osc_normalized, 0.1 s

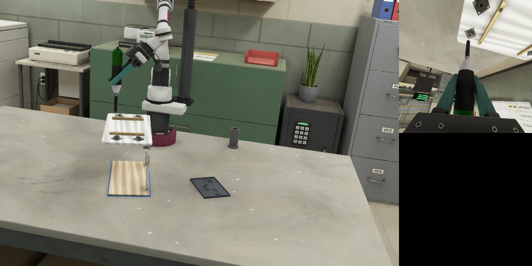R 329 -85 323, 36 -62 -70, 86 50 0, 35. Camera 1778 473 669, -94 -15 -32, -19 98 9

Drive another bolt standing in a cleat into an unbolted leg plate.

[-0.002, 0.001, -0.009, 0.000, 0.000, 0.000, 0.36]
